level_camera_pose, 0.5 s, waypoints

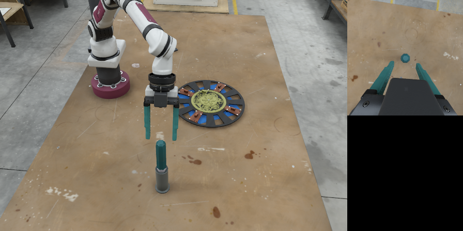R -33 575 525, -3 94 -34, -100 -1 6, 62. Camera 1563, 0 69 72, 100 0 0
R492644381497594466400499506062

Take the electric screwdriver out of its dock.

R492664374500594466400500500046
